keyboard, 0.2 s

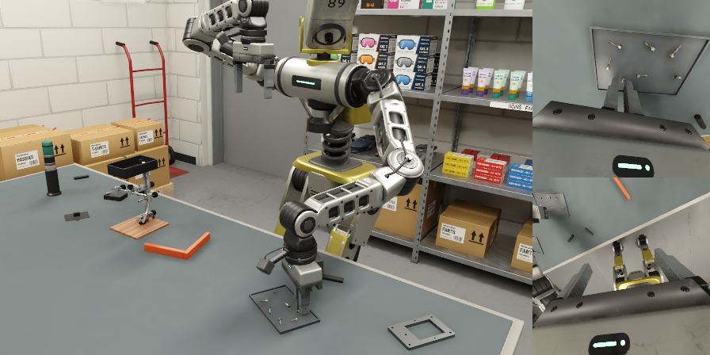R -31 177 1194, 1 100 0, -66 0 76, 110. L 89 580 831, 8 100 3, -32 0 95, 11. Base. Camera 595, 1 33 94, 100 -2 0

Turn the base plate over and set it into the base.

-
